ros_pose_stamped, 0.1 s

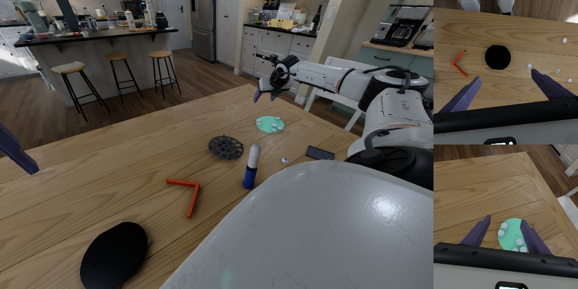R 463 -791 166, 45 -45 -77, -67 -74 4, 76. L 435 72 369, 0 0 -100, 0 100 0, 128. Base. Head -48 42. Camera 126 -62 550, 50 -55 -67, -74 -67 0
right_pose: {position: {x: 0.4631, y: -0.7906, z: 0.1662}, orientation: {x: 0.882, y: -0.329, z: 0.309, w: 0.140}}
right_gripper: {position: 0.0760}
left_pose: {position: {x: 0.4346, y: 0.0719, z: 0.3691}, orientation: {x: 0.000, y: 1.000, z: 0.001, w: 0.001}}
left_gripper: {position: 0.1280}
base: {forward: 0.0000, left: 0.0000, turn_left: 0.000}
head: {pan: -0.839, tilt: 0.734}

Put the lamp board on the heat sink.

right_pose: {position: {x: 0.4640, y: -0.7896, z: 0.1192}, orientation: {x: 0.883, y: -0.325, z: 0.309, w: 0.138}}
right_gripper: {position: 0.0610}
left_pose: {position: {x: 0.4348, y: 0.0718, z: 0.3690}, orientation: {x: 0.000, y: 1.000, z: 0.002, w: 0.001}}
base: {forward: 0.0001, left: 0.0000, turn_left: 0.000}
head: {pan: -0.837, tilt: 0.734}
